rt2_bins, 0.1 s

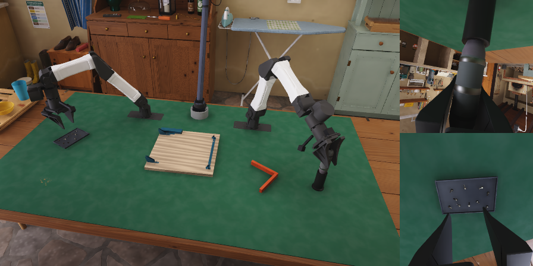R 339 -596 89, -1 1 -100, 97 -26 -1, 58. L 485 600 146, 72 50 -49, -57 82 1, 35. Camera 1441 267 916, -80 -15 -58, -18 98 0

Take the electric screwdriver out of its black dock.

0 130 125 125 128 128 140 127 128 128 128 128 128 128 169
